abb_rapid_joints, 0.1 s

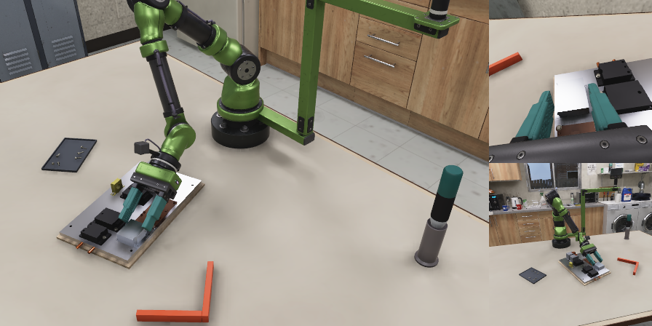R joints 18 43 41 133 25 -57 163, 448 170 52, 80 32 -50, 37 -93 0, 50. Camera 781 890 757, -54 -60 -59, -74 67 0
MoveAbsJ [17.8,43.2,41.0,133.5,25.4,-57.5,162.5], vmax, fine, tool0;
g_MoveTo 50.2;

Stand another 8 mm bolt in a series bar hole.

MoveAbsJ [24.0,38.0,46.4,134.7,25.0,-48.0,155.1], vmax, fine, tool0;
g_MoveTo 53.2;
